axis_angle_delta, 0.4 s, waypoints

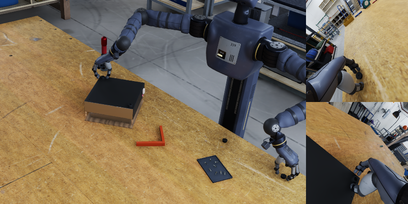R 555 -462 131, 0 0 -100, 58 -81 0, 32, tips 15 23 124, 24 70 125, 6 70 125, -10 41 66, -21 39 60. L 410 530 15, 0 0 -100, 10 -100 0, 35, tips 15 -21 125, 24 -71 125, 6 -71 126, -10 -40 66, -22 -39 59. Base. Camera 1741 875 1152, -64 -53 -55, -67 74 6

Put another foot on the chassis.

right position: -0.1 0.0 -0.2; rotation: -0.84 0.43 0.33 0.2; gripper: 3.3; thumb: 0.0 -0.1 0.1; index: 0.0 0.1 0.0; middle: 0.0 0.0 0.0; ring: 0.0 0.0 0.0; little: 0.0 0.0 -0.1
left position: 0.0 0.0 0.4; rotation: -0.35 0.02 -0.94 0.1; gripper: 0.3; thumb: 0.0 -1.1 0.0; index: 0.0 1.1 0.0; middle: 0.1 1.1 0.0; ring: 0.0 0.0 0.0; little: 0.1 0.0 0.0
base: 0.0 0.0 0.0
